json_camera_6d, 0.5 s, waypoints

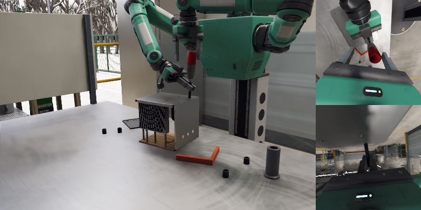R 134 -71 1143, 68 59 -44, 62 -13 78, 10. L 119 -188 1117, 3 97 25, 92 -12 36, 86. Camera 438, -3 -97 -24
{"right": {"position": [0.134, -0.071, 1.143], "rotation": [-0.403, 0.798, 0.449, 0.617, -0.126, 0.777], "gripper": 0.010}, "left": {"position": [0.119, -0.188, 1.117], "rotation": [-0.380, -0.217, 0.899, 0.925, -0.117, 0.363], "gripper": 0.086}}

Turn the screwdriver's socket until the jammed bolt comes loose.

{"right": {"position": [0.135, -0.070, 1.145], "rotation": [-0.465, 0.837, 0.288, 0.295, -0.160, 0.942], "gripper": 0.000}, "left": {"position": [0.118, -0.188, 1.117], "rotation": [-0.380, -0.217, 0.899, 0.925, -0.117, 0.362], "gripper": 0.086}}
